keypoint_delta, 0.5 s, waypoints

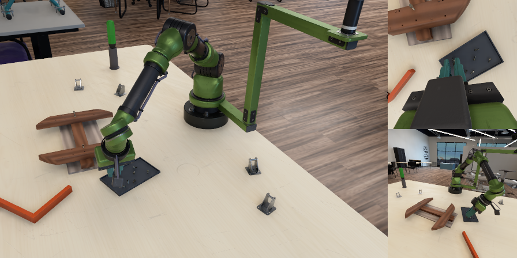R -205 634 772, -19 88 44, 91 0 41, 13. Camera 674, 2 54 84, 100 -3 0

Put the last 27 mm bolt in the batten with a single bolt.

R505504492495494511495494511
